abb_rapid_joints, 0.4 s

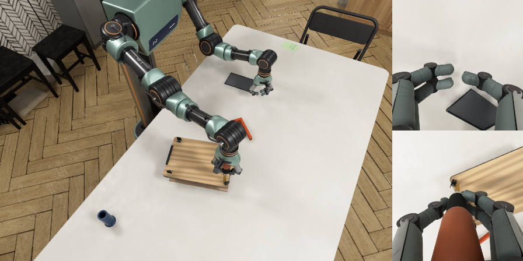R joints 71 16 32 4 -105 166, 675 -408 202, -2 -1 -100, -100 0 2, 18, tips 0 -20 145, 12 15 146, -12 16 146. L joints 36 -13 68 -10 -105 47, 594 136 42, 0 0 -100, -75 -67 0, 11, tips 0 15 130, 12 -13 131, -12 -13 131. Torso joints 671. Base. Camera 838 -795 1088, -33 45 -83, 85 52 -5
T_ROB_R: MoveAbsJ [71.3,16.0,32.4,4.5,-104.6,165.9], vmax, fine, tool0;
T_ROB_R: g_MoveTo 18.4;
T_ROB_R: Set_thumb [0.0,-20.1,144.9];
T_ROB_R: Set_index [11.5,15.1,146.0];
T_ROB_R: Set_middle [-11.5,15.6,145.8];
T_ROB_L: MoveAbsJ [36.3,-12.6,68.1,-10.5,-104.6,46.6], vmax, fine, tool0;
T_ROB_L: g_MoveTo 10.7;
T_ROB_L: Set_thumb [0.0,14.6,129.6];
T_ROB_L: Set_index [11.5,-13.2,130.6];
T_ROB_L: Set_middle [-11.5,-13.2,130.9];
Set_torso [671.2];
Set_base [0.0,0.0,0.0];

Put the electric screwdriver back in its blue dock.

T_ROB_R: MoveAbsJ [69.9,16.1,35.0,4.8,-105.3,134.0], vmax, fine, tool0;
T_ROB_R: g_MoveTo 3.4;
T_ROB_R: Set_thumb [0.0,10.8,127.9];
T_ROB_R: Set_index [11.5,-9.9,134.0];
T_ROB_R: Set_middle [-11.5,-10.5,132.8];
T_ROB_L: MoveAbsJ [36.2,-12.6,68.2,-10.5,-104.6,46.6], vmax, fine, tool0;
T_ROB_L: g_MoveTo 10.4;
T_ROB_L: Set_thumb [0.0,13.9,129.7];
T_ROB_L: Set_index [11.5,-13.3,130.6];
T_ROB_L: Set_middle [-11.5,-12.5,130.9];
Set_base [0.0,-0.1,0.0];
